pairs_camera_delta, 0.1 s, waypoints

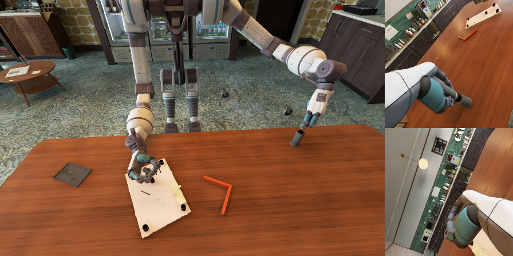R -138 172 657, 87 15 -48, -45 66 -60, 0, tips 24 49 133, 27 68 135, 9 56 79. L 568 -24 855, 12 71 69, 45 -66 60, 5, tips 20 -45 152, 33 -80 156, 8 -59 149. Base. Camera 1487, -2 -73 -68

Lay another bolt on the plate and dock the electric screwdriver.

R: position x=+0 y=+0 z=+1 rotation rx=+0.2 ry=-0.3 rz=+0.2 grip=+1 thumb thumb_x=+2 thumb_y=+9 thumb_z=-5 index index_x=+1 index_y=-8 index_z=-4 middle middle_x=+0 middle_y=+0 middle_z=+0 | L: position x=+0 y=+10 z=+10 rotation rx=+0.4 ry=+0.0 rz=-0.1 grip=-5 thumb thumb_x=+6 thumb_y=-29 thumb_z=-13 index index_x=-4 index_y=+26 index_z=-9 middle middle_x=+0 middle_y=+0 middle_z=+0 | base forward=+0 left=+0 turn_left=+0.0
